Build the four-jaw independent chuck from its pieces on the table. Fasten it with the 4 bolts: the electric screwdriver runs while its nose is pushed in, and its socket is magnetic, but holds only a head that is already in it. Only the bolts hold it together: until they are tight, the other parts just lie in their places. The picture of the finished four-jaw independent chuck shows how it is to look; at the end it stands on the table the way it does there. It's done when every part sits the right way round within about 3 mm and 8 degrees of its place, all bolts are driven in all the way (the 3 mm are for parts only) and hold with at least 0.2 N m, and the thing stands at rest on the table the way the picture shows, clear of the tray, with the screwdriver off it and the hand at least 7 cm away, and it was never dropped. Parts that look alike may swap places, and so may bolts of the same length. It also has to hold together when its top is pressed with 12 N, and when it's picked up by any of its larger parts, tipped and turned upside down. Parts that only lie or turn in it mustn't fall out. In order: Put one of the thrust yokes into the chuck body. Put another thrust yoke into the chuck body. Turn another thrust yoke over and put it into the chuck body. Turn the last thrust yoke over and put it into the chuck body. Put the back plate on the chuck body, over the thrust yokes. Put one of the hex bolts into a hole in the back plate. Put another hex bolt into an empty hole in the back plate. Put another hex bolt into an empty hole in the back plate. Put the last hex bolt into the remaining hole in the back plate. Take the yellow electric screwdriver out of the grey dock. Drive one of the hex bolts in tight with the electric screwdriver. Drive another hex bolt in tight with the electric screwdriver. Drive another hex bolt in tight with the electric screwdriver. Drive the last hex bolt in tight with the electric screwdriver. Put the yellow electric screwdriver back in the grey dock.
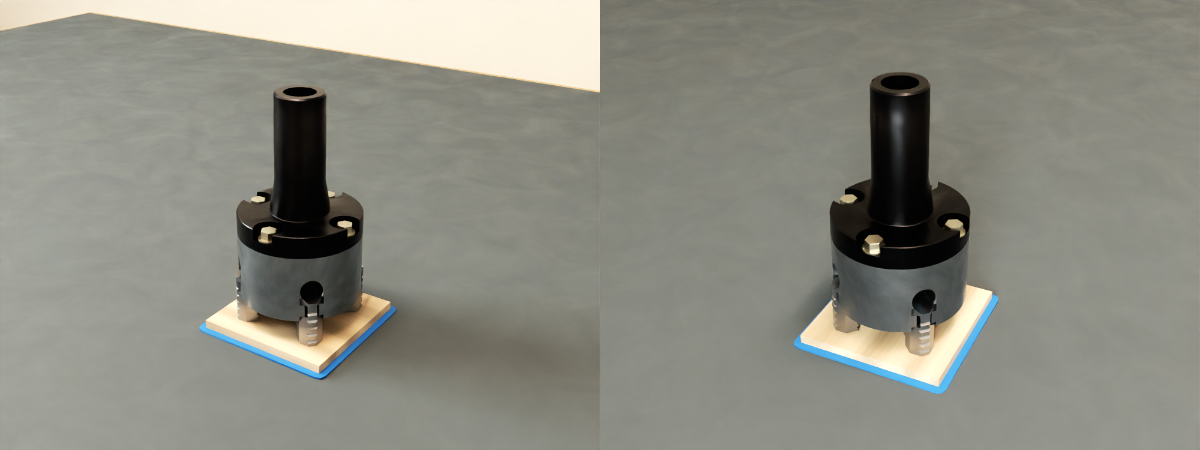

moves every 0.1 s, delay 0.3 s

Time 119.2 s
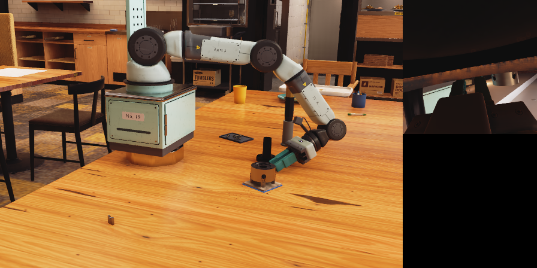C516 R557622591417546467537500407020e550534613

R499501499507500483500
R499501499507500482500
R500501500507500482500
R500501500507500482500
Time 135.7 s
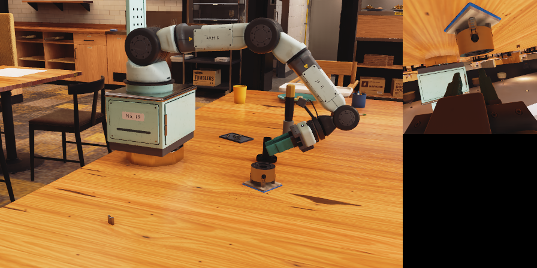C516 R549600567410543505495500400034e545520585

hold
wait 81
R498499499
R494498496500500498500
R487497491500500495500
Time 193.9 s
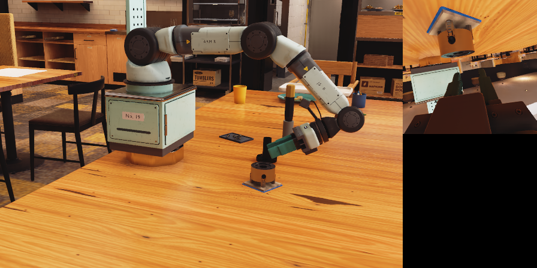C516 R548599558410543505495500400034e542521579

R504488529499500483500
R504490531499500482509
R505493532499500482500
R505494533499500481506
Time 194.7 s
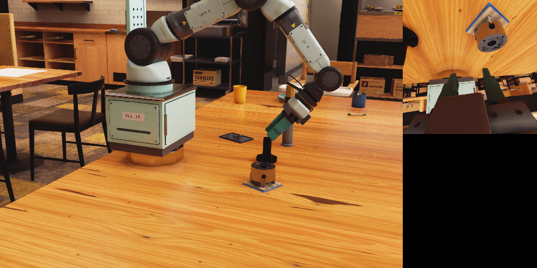C516 R551592581438578503495500400049e532484588

R504502533499501481500
R505504533499500482503
R505506534499500482500
R504509533499500482500
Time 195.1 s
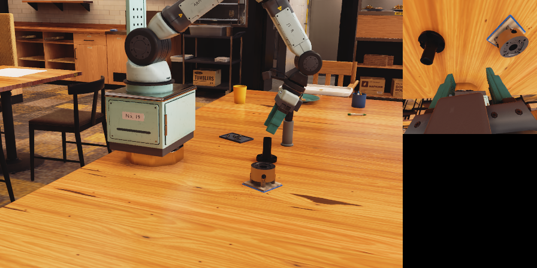C516 R553592595462593502495500400062e525471595

R504512529499500484500
R504513523500500487500
R503513516500500491500
R501512510500500494500
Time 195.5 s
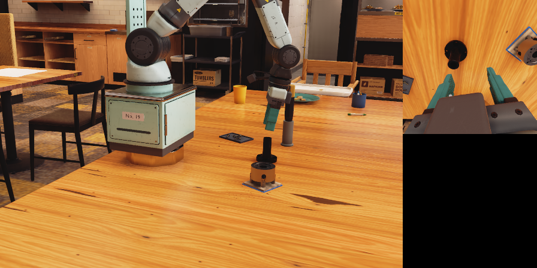C516 R554596610488599500495500400065e522466605

R500508503
R500504500
R501502499
hold
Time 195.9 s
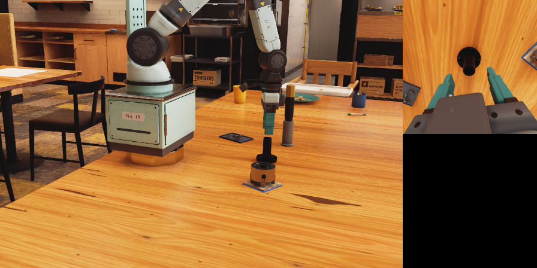C516 R555601616500600500495500400065e524467610

R500500500
hold
hold
hold
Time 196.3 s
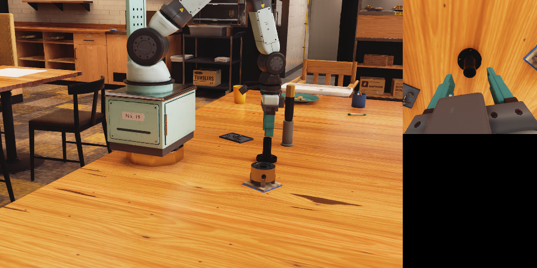C516 R555602616500600500495500400065e524468609

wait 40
R500500500500500500496
R500501500
R500503500500500500486
R500507501
R500512501500500500495
R500516501
R499520500
R499520500
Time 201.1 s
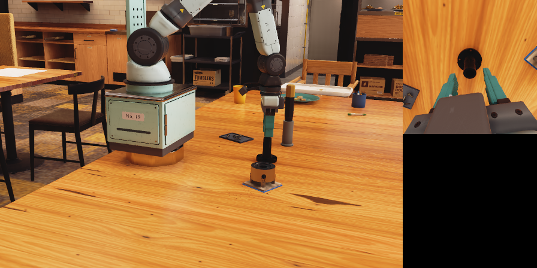C516 R555604616500600500495500400046e526470610

R500519499
R500514499
R500509500500500500503
hold
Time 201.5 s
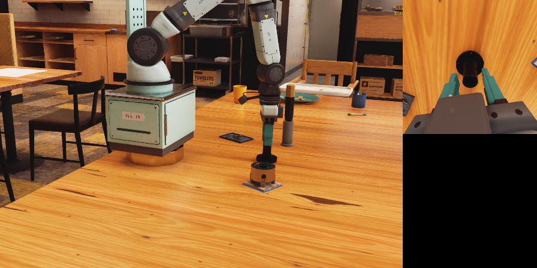C516 R555612616500600500495500400046e532476611

R501501500
R500500500500500500460
R500500500500500500460
R500500500500500500460
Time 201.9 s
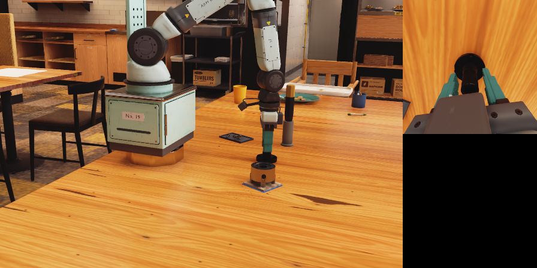C516 R555616616500600500495500400049e533478612

R500500500500500500460
R500500500500500500469
hold
hold
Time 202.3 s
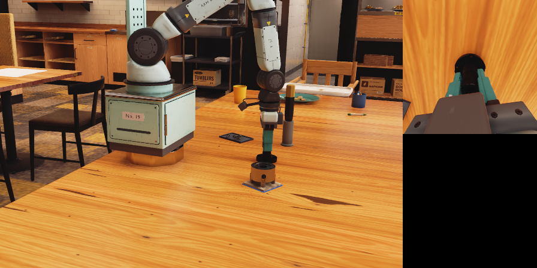C516 R555616616500600500495500400031e533478612

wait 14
R500499500
R500497500
R500492500
R500485500
R500478499
R500475497500501500500
R501474491500504500500
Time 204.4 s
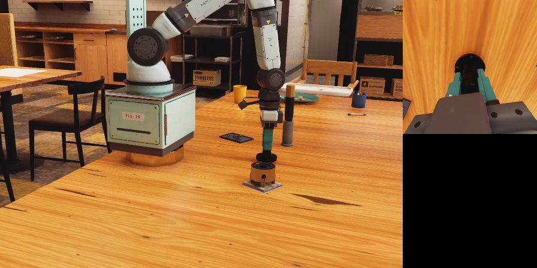C516 R555613616500600500495500400031e531476611

R500474483500507500500
R499475473500510500500
R499476464500513500500
R499480458500516500500
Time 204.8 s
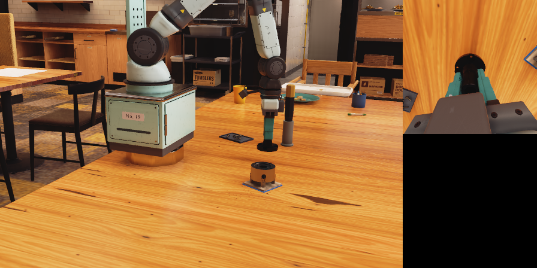C516 R555602612500600500489500401031e524468607

R500485456500517500500
R500490457500516500500
R499495459500515500500
R499500464499514500500
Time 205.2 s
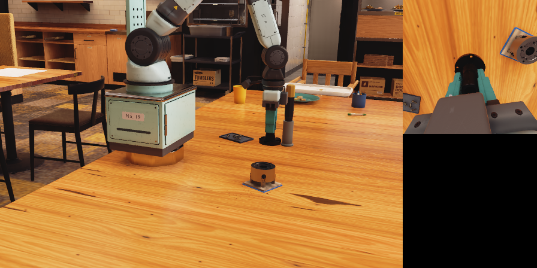C516 R555594595500600501467501406031e517463597

R499505474499510500500
R500506485500506500500
R500504492
R500502497
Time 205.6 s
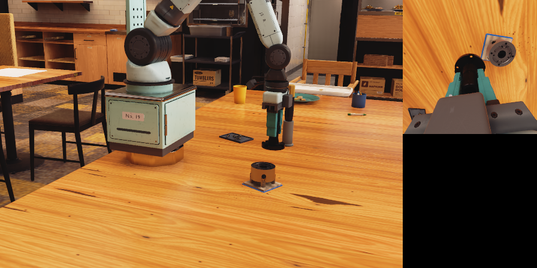C516 R555594580500600500449500414031e516464590

hold
R500499500
hold
hold
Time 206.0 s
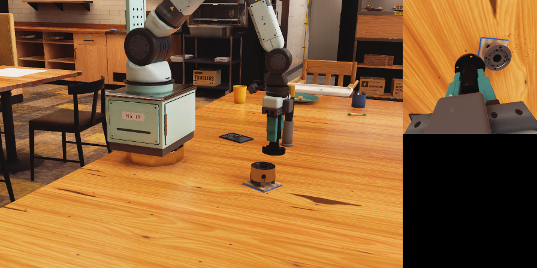C516 R555596577500600500447500415031e517466588

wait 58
R499499498
R496499494501500499500
R493500489501501498500
R490501483502501498500
R487501480502500498500
R487501479502500498500
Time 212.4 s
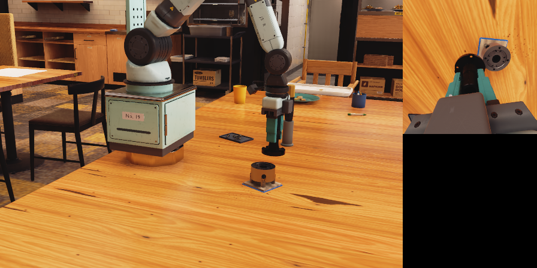C516 R554596576501600501447501415031e516466585

R487502481502500498500
R488503483502500498500
R492503486502500498500
R496503492
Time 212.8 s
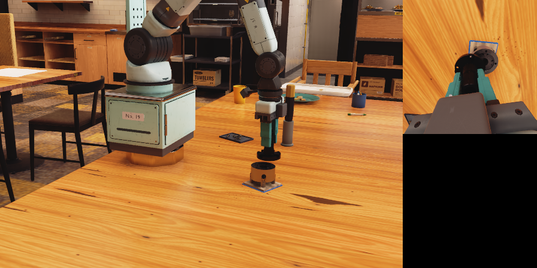C516 R548598567504600504447506416031e510466575

R498503497
R500502500
R500501500
R500501499
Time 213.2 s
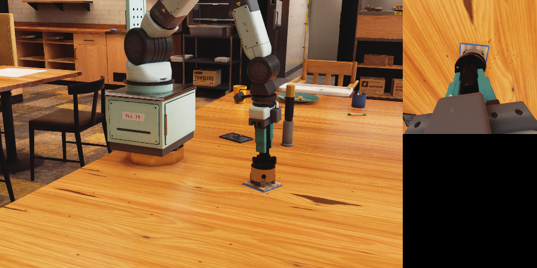C516 R545600562506600506447509416031e508468570

R500501499
R499500499
R498501499
hold
